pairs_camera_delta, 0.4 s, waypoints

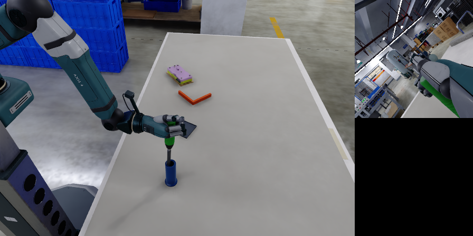R 29 3 746, 91 -28 30, 41 60 -69, 0, tips 66 95 79, 22 49 81, 5 49 80. Base. Camera 1551, 0 -75 -66

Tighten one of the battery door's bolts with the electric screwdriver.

position x=+0 y=-28 z=-24 rotation rx=+0.0 ry=-0.3 rz=+0.4 thumb thumb_x=-3 thumb_y=+1 thumb_z=+0 index index_x=+0 index_y=-2 index_z=-5 middle middle_x=+0 middle_y=-1 middle_z=-6 | base forward=+0 left=+0 turn_left=+0.0
